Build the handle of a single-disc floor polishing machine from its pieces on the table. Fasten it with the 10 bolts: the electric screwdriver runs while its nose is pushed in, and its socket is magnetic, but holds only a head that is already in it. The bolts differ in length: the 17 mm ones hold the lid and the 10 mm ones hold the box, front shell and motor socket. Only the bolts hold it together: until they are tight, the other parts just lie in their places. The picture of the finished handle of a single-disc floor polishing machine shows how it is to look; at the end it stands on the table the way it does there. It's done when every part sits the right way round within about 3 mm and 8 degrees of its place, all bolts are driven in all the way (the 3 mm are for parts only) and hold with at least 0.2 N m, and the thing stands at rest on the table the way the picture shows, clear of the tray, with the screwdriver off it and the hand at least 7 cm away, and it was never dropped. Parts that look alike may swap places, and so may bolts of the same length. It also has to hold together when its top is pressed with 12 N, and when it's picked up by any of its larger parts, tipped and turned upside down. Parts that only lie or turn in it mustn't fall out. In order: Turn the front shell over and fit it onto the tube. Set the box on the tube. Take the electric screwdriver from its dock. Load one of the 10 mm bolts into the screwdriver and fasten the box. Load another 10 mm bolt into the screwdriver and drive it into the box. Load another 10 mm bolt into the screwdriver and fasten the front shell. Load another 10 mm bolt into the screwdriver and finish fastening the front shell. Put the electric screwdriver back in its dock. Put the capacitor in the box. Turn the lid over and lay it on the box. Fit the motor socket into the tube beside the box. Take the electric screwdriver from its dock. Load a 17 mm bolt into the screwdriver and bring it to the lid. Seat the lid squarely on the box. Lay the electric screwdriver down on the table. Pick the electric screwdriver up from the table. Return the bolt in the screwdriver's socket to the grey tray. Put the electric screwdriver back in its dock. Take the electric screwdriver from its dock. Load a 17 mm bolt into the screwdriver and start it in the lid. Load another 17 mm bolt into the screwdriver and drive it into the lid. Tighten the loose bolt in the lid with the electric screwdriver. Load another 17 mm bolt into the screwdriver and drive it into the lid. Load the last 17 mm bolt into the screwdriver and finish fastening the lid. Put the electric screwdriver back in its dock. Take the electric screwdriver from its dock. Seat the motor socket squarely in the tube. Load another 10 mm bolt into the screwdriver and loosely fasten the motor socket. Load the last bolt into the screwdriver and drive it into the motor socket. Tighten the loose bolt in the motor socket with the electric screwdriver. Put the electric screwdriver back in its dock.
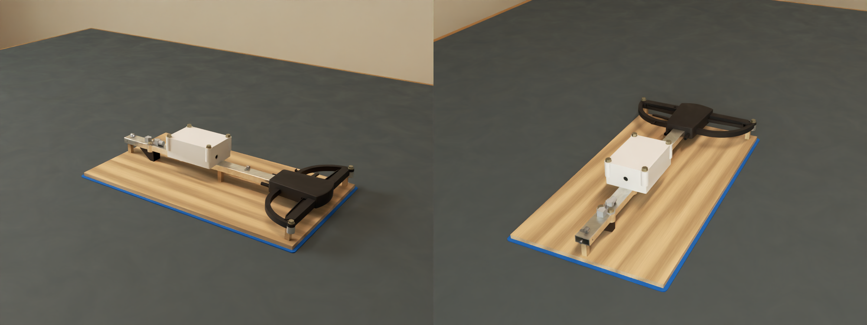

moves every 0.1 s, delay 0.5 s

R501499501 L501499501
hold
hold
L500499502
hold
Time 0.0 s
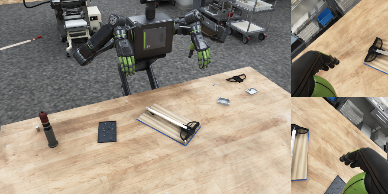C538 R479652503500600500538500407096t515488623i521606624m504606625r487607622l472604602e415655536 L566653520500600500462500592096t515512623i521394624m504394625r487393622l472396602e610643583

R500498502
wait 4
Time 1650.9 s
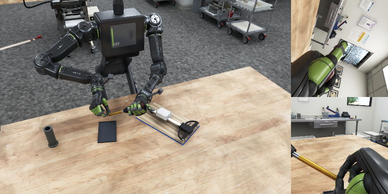C538 R453702464549569446463460416000t518541606i519553607m506545563r490543556l478541551e366663521 L488666450461422451480456587000t568406579i522460577m505467568r489468567l471454576e521694567

hold
hold
hold
hold
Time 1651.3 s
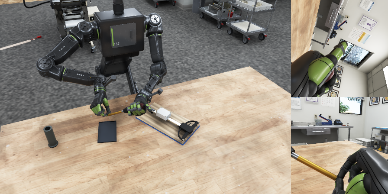C538 R452702464546566441460456419000t519541606i519554607m506545563r490543556l478541551e367664521 L487666450461422451480455587000t568406579i522460577m505467568r489468567l471454576e521695567

hold
hold
hold
hold
hold
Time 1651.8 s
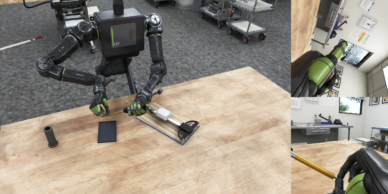C538 R451703464546567441460457419000t519541606i519554607m506545563r490543556l478541551e366664521 L488666450461422451480455587000t568406579i522460577m505467568r489469567l471454576e521695567

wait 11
Rt500504497
hold
hold
hold
Rt500504498
hold
hold
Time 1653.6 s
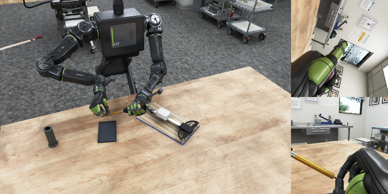C538 R451703464546567441460457419000t518541606i519554607m506545563r490543556l478541551e366664521 L488666450461422451480455587000t568406579i522460576m505467568r489469566l471454576e521694567

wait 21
Lm500499495
hold
hold
hold
hold
hold
hold
hold
Rt501504497
hold
hold
hold
hold
Ri500498499
hold
hold
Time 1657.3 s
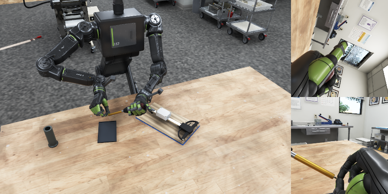C538 R451703464546567441460457419000t518541605i519553607m506545563r490543556l478541551e366664521 L488666450461422451480455587000t568406579i522461576m505467568r489469566l471454576e521694567

hold
hold
hold
hold
hold
Lr500499496
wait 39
Ri500498500
hold
hold
hold
hold
hold
hold
hold
hold
hold
hold
hold
hold
hold
hold
hold
hold
hold
hold
hold
hold
hold
hold
hold
R500499501t500501499i500499500 L502497501
Rt500499500i500501500 L503496500
R499500502t500497500i500503500 L506495502500500499500
R498500503t500495500i499505500 L508494506499500497500
R500501506501499501500m500499503r500499502l500499501 L509494514499500492500l500501499
R505501510502499501500t500497501m500499507r500499504l500499503 L508495523498501486500
R512502516504499501500i500501501m500498507r500497505l501497504e508501495 L509495530497502483500
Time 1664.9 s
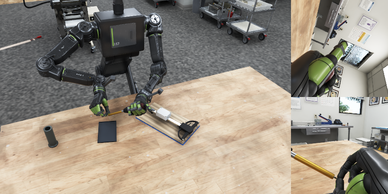C538 R451703464546567441460457419000t518541605i519553607m506545563r490543556l478541551e366664521 L488666450461422451480455587000t568406579i522461576m505468568r489469566l471454576e522694567

R518503521505499502500m500500505r500499506l501499505 L508495533496502481500l500501498
R522505524506498503500t500499500i500501500m500500505 L508495533495502480500
R522506526507498503500m500501503r500501503l500500503 L507496533495503479500
R522505526508498503500m500500502r500500502e521506490 L506495533494503480500
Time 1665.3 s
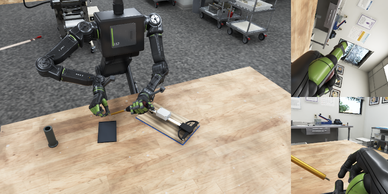C538 R451704466546567442461457419000t518537605i518558607m506544565r490542557l478541552e366664521 L490665454454425452476458588000t568406579i522461576m505468568r489469566l471454576e528697571

R523504526508498503500m500500501r500500502l500500502 L506495534493504480500
R524503526507498503500m500500501 L506494535493505480500
R523504526507499503500 L507493535493505480500
R523505526508499503500e527508493 L506494534493505481500
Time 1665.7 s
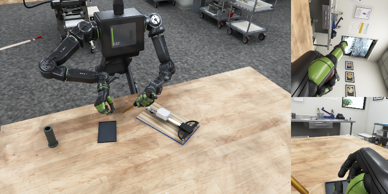C538 R459706475545573449464463415001t518535606i518559608m506543572r490541564l479539557e373667518 L493664467433439457468471590000t568406579i522461576m505468568r489469565l471455575e542699581

R522505525508498502500 L506494534492506481500
R522504525507498502500 L505494532492506482500
R521504526507498503500e528508496 L504497528493506484500
R520503525507498503500 L502502520495505489500
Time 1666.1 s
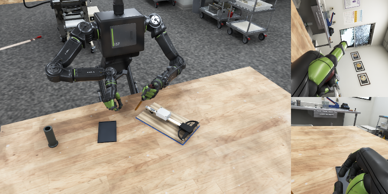C538 R468708486543580458467471410002t518535606i518560608m506543574r490541566l479539559e383671515 L495663482416458466467489594000t568405579i522461576m505468568r489469565l471455575e560693589

R519503523507499503500 L502507512497503493500
R515503518506499502500 L500511506
R510502513504499501500 L499513502499501498500
R504500507 L498511500
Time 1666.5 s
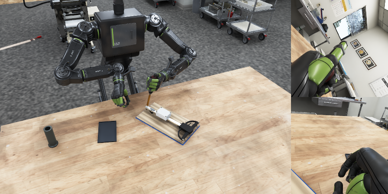C538 R478711497541586469470480407002t518535606i518560608m506543574r490541566l479539559e395674513 L497663496405479476474507596000t568405579i522461576m505468568r489469565l471455575e575679596

L499506500
R499499501
L499499501500500499500
L499498501
